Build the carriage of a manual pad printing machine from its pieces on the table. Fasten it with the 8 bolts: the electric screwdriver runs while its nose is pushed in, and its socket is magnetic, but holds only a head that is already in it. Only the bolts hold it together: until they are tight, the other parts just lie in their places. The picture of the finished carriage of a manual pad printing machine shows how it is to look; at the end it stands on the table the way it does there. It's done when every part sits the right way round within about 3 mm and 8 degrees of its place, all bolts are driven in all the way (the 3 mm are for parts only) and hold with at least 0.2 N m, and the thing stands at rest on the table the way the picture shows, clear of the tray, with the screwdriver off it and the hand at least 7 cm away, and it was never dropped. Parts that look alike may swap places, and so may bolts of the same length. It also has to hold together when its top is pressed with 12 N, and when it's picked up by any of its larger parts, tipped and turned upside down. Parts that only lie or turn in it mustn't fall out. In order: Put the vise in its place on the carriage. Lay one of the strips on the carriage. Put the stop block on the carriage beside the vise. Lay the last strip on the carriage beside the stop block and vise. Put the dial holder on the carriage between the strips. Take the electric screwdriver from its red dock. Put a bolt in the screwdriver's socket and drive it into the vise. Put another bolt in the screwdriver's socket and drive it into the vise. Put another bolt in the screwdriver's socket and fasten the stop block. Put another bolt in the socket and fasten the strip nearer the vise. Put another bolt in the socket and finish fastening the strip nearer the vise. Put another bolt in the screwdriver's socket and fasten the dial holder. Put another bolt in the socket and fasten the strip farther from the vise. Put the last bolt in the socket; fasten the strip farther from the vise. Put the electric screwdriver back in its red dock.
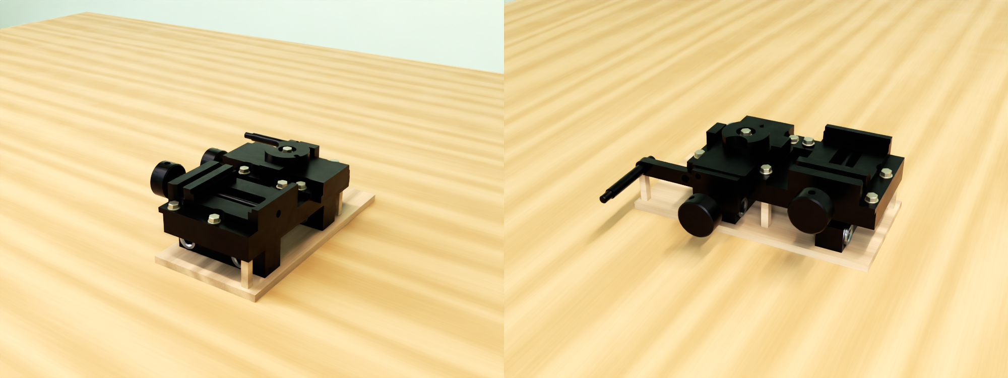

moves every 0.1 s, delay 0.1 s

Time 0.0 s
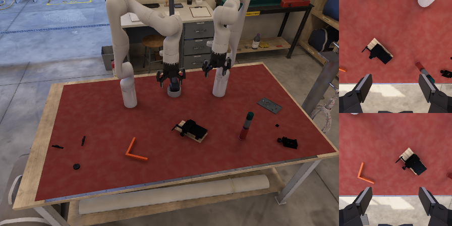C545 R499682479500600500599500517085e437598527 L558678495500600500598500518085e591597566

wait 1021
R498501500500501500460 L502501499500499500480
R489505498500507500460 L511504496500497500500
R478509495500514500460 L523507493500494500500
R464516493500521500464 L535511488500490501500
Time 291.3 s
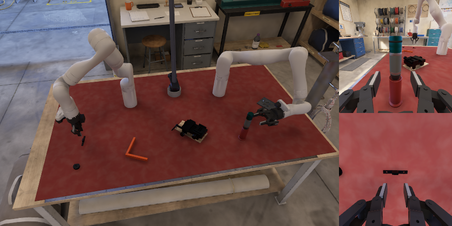C545 R365752460500600500495500600032e422620478 L625737471406500466466499594058e680668528

hold
hold
hold
hold
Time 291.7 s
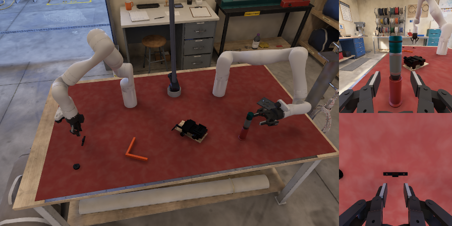C545 R365752460500600499494501600032e422620478 L625737471406500466466499594058e680668528

hold
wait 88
R500509500
R501519500
R501528501501500500500
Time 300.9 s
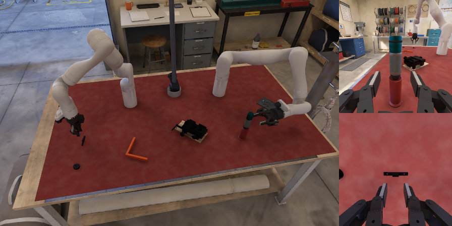C545 R365754460500600499494501600032e421622476 L625737471406500466466499594058e680668528

R499529500
R499524501
R500515500
R500507499
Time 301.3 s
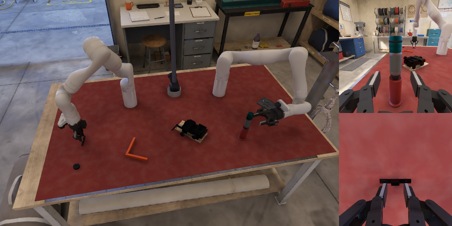C545 R365765460500600500494500600032e417627471 L625737471406500466466499594058e680668528

R501505500
R500502500
R500502500
hold
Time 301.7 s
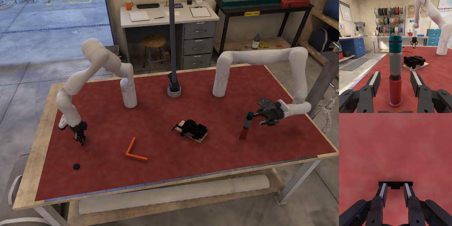C545 R365767460500600500494500600032e416628470 L625737471406500466466499594058e680668528

hold
R500499500500500500468
hold
hold
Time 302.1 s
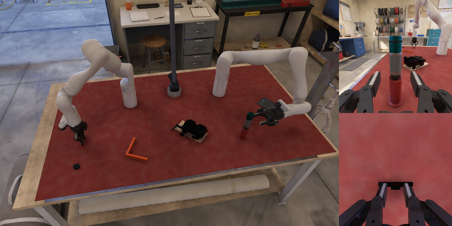C545 R365767460500600500494500600030e416628470 L625737471406500466466499594058e680668528

hold
hold
R500494500
R500485500
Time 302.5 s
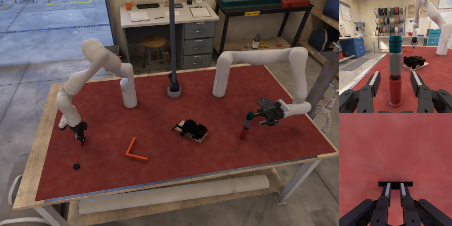C545 R365767460500600500494500600016e416627471 L625737471406500466466499594058e680668528

R500479499e512490509
R501480500
R500486500
hold
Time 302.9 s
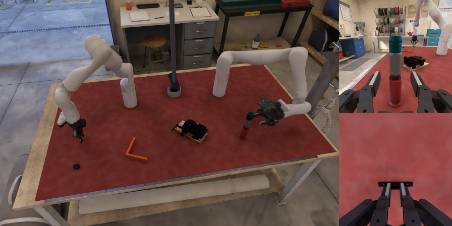C545 R365759460500600500494500600016e420623474 L625737471406500466466499594058e680668528

hold
hold
hold
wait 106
R505493500500498500500
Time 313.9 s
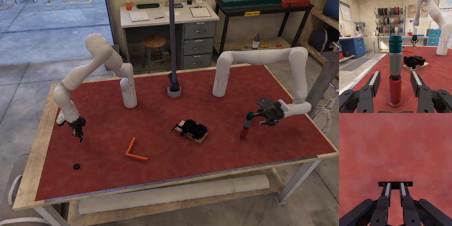C545 R365758460500600500494500600016e420624474 L625737471406500466466499594058e680668528

R512485501500495500500
R528483502500489500500
R544489505500482500500
R554493506500478501500
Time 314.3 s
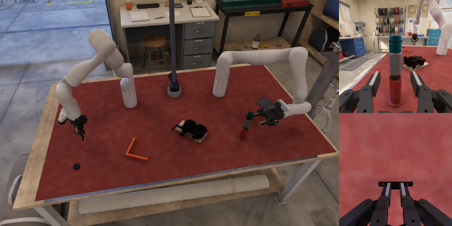C545 R374753461501600500483500598016e427617482 L625737471406500466466499594058e680668528

R555495507500477501500
R554495507501477500500
R553495506501477499500
R554496505501477499500e523489526
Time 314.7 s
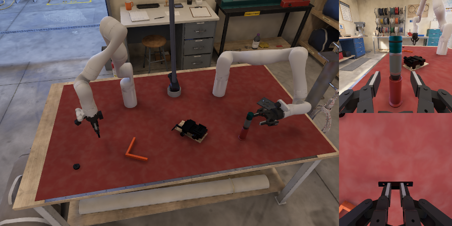C545 R397751463500600500451500587016e438610495 L625737471406500466466499594058e680668528

R554498505500477500500
R554498506500477500500
R554497506500477500500
R555496506500478499500
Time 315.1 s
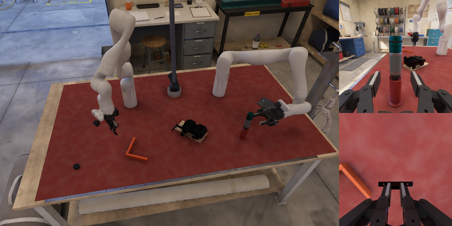C545 R420750465500600500424500566016e447606506 L625737471406500466466499594058e680668528

R555496506500477499500
R555495506500477500500
R556496506500477500500e518499519
R557496507500478499500
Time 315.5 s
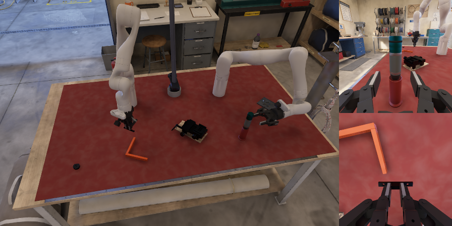C545 R443748468500600500407500537016e453604515 L625737471406500466466499594058e680668528

R556495508501478499500
R555495507500477500500
R554496505500477500500
R554497505500477499500
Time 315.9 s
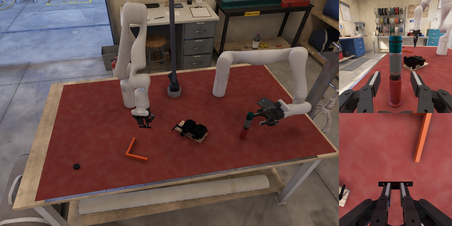C545 R467746471500600500400500504016e460605520 L625737471406500467467499594058e680668528

R555496506500477499500
R555496507500477500500
R555496507500477500500
R555497507501478499500e522509502
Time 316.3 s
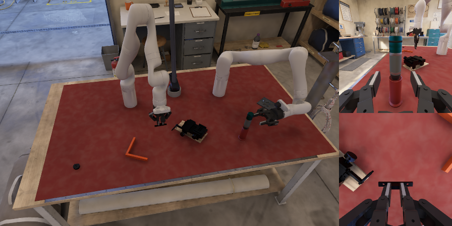C545 R490744473500600500405500470016e467607521 L625737471406500466466499594058e679668528

R555497507500478499500
R555497506500477500500
R555496505500477500500
R553499505501478500500
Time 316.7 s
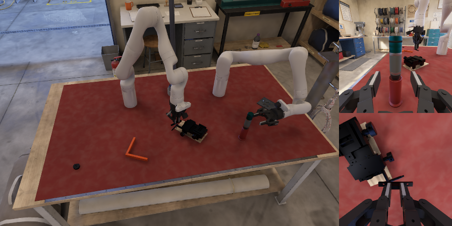C545 R513743476500600500420500440016e477612521 L625737471406500466466499594058e679668528

R549502505500480499500
R537507505500484499500
R524509504500490499500
R511514502500495499500
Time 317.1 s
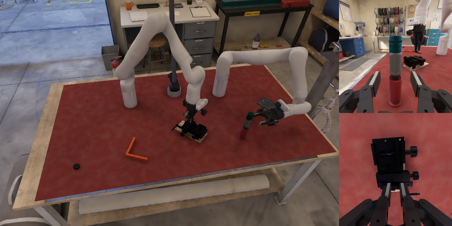C545 R532744478500600500438500421016e485618519 L625737471406500466466499594058e679668528

R505517500500498499500
R500518499
R500514500
R500508500
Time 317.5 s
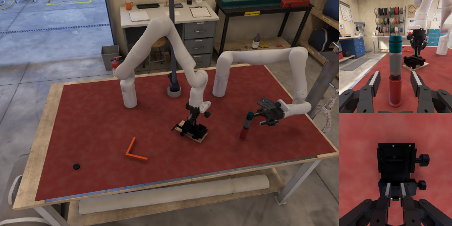C545 R534751478500600500441500419016e488620517 L625737471406500466466499594058e680668528

hold
hold
hold
hold
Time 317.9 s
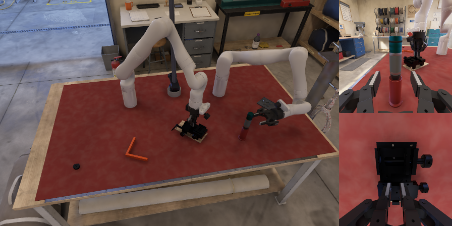C545 R534752478500600500441500420016e489621516 L625737471406500466466499594058e680668528

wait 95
R500501500
R500502500500500501500
R500504500
R500504500
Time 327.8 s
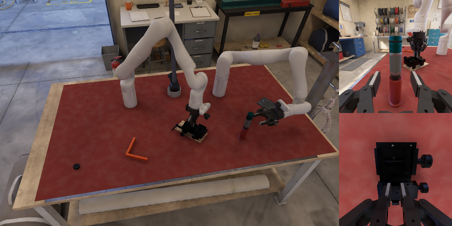C545 R534753478499600500441500420016e489621516 L625737471406500466466499594058e680668528

R500504500
R500504500
R500504500
R500503500
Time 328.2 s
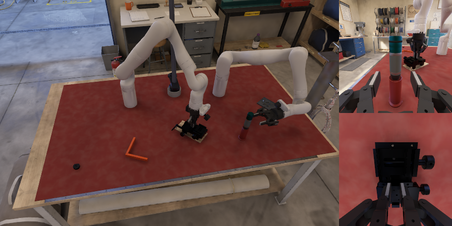C545 R534755478499600500441500420016e490622516 L625737471406500466466499594058e680668528

R500503500
R500502500
R500502501
R500502501
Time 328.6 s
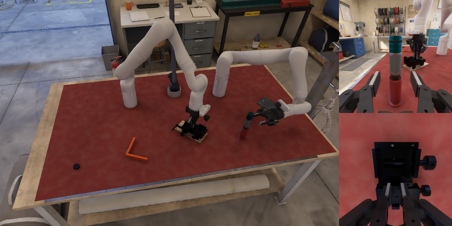C545 R534756478499600500441500420016e491623515 L625737471406500466466499594058e680668528

R500503501
R500503500
hold
hold
R500500500
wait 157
R500500500500500500514
R500500500500500500507
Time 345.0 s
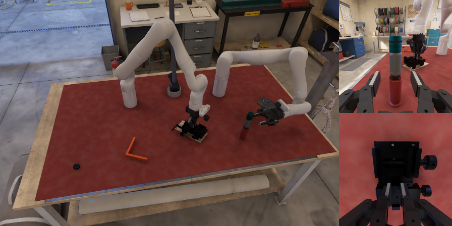C545 R534756478499600500441500420016e491623516 L625737471406500466466499594058e680668528

hold
hold
hold
hold
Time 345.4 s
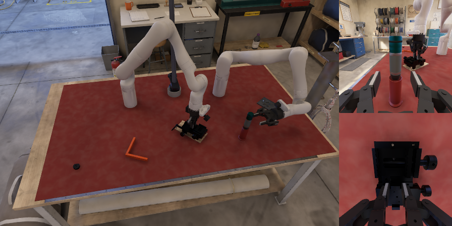C545 R534756478499600500441500420024e491623516 L625737471406500466466499594058e680668528

R500498500
R500493500
R500484499
R499475499
R489474495500504500526
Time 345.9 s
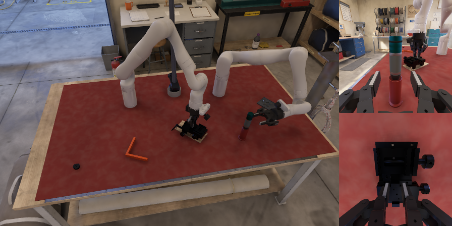C545 R533752478500600500441500420024e488620517 L625737471406500466466499594058e680668528

R471483488500510500500
R455495482500515500500
R450499482500517500500
R450500483500517500500
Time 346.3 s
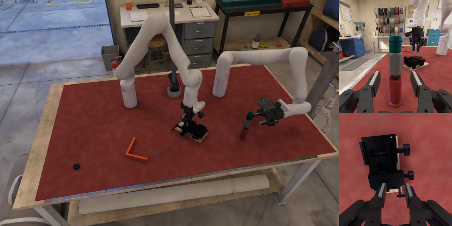C545 R520746473500600500429500430050e478614516 L625737471406500466466499594058e680668529

R449502481500517500500
R450503480500517500500
R449504480500517500500e486495493
R449504481500517500500
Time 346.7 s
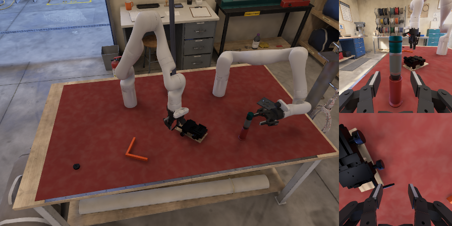C545 R499747465500600500413500450050e471611513 L625737471406500466466499594058e680668529

R450503480500517501500
R451503480500517501500
R452504480500517500500
R452504480499517500500
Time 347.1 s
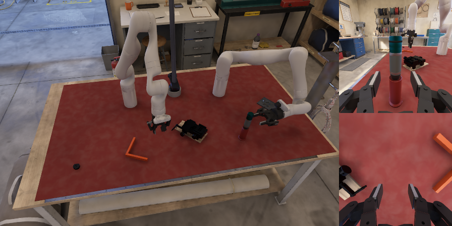C545 R478748457500600500404500473050e464610507 L625737471406500466466499594058e680668528

R450503480499517500500
R450503481500517500500
R449502481500517500500
R450503481500517500500
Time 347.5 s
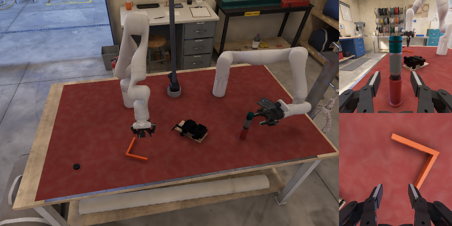C545 R457750449500600500400500498050e457611500 L625737471406500466466499594058e680668528

R451504480500517500500
R451504480500517500500
R451503480500517500500e488510477
R450503480500517501500
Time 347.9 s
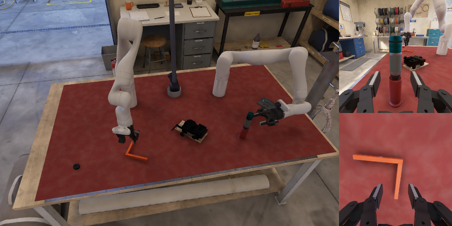C545 R436751441500600500403500523050e451614491 L625737471406500466466499594058e680668528

R450503480500517500500
R449503481500517500500
R448503482500517500500
R449503482499517500500
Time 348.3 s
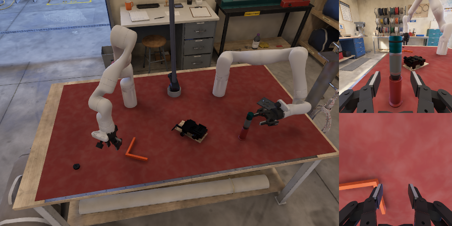C545 R414752432500600500412500547050e443620480 L625737471406500466466499594058e680668528

R449503480499517500500
R451504479500517500500
R451503479500517500500
R450503481500517500500
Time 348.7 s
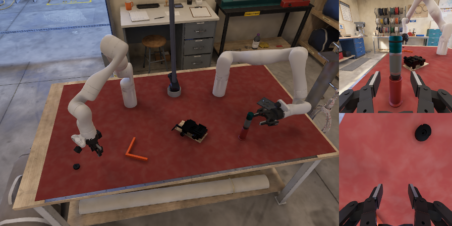C545 R393754424500600500426500568050e432627470 L625737471406500466466499594058e680668528

R450502481499517500500
R454502483500516500500e476523480
R462501485500513500500
R475502490499508500500
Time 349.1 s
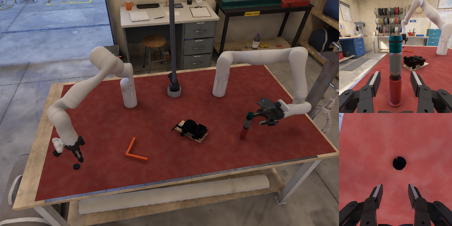C545 R372754416500600500445500583050e422637462 L625737471406500466466499594058e680668528

R488502496
R498500498
R501500499500500500500
hold
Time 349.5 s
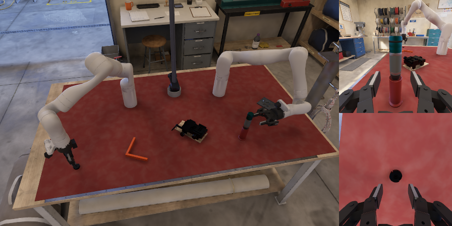C545 R368755415500600499449501586050e420638461 L625737471406500466466499594058e680668528

hold
hold
hold
hold
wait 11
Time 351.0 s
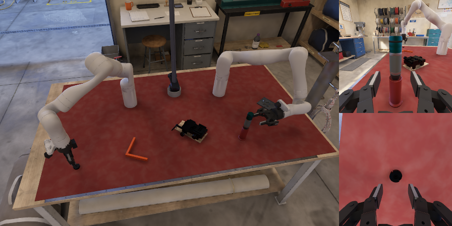C545 R368755415500600500449500586050e420638461 L625737471406500466466499594058e680668528

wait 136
R500504500
R501514501500497501500
R501525502500495501500
R501531502500495500500
R500528501500496500500
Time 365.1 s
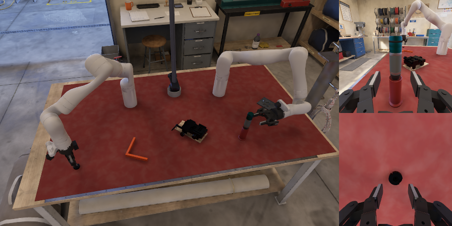C545 R368762415500600500445500583050e419642458 L625737471406500466466499594058e680668528

R500520501
R501510500
R500504500
R501503500
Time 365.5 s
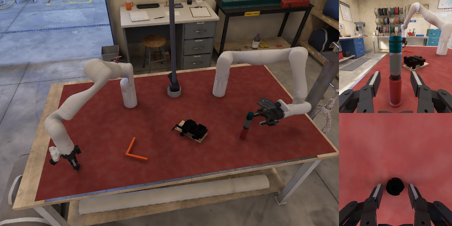C545 R368769415500600500443500582050e418644457 L625737471406500466466499594058e680668528

R500502500
R500501499
R500500499500500500460
R500500500500500500460
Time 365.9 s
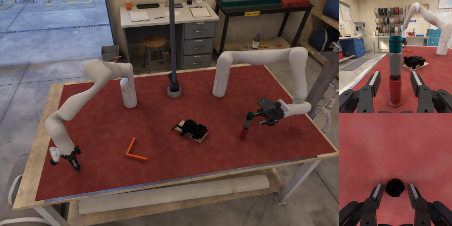C545 R368770415500600500443500582050e418645457 L625737471406500466466499594058e680668528

R500500500500500500460
R500500500500500500490
R500500500500500500490
R500493500500500500490
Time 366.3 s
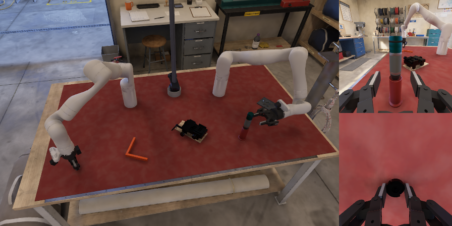C545 R368770415500600500443500582035e418645457 L625737471406500466466499594058e680668528

R501485500
R500479499
R500480499
R500487500
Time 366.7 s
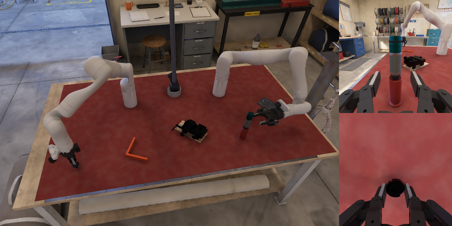C545 R368763415500600500443500582035e419641459 L625737471406500466466499594058e680668529

hold
hold
hold
hold
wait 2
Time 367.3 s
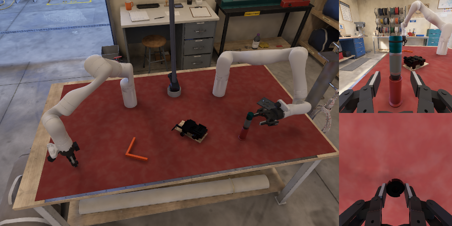C545 R368762415500600500443500582035e419640459 L625737471406500466466499594058e680668529

hold
hold
hold
R500499500
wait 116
R501499500500499500500
R506491503500497500500
R514483506500494500500e513486510
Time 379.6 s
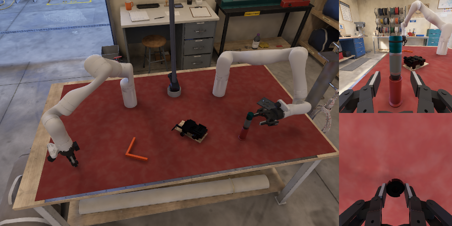C545 R369760416500600500441500581035e419639460 L625737471406500466466499594058e680668529

R528483513500487500500
R542489521500481500500
R550493524500478500500
R552493523500478501500
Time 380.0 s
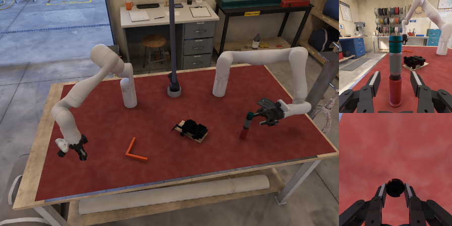C545 R385755423500600499423501564035e429628469 L625737471406500466466499594058e680668528

R552495523501478500500
R552495522501478500500
R552494521500478500500e524482526
R553495521500477500500
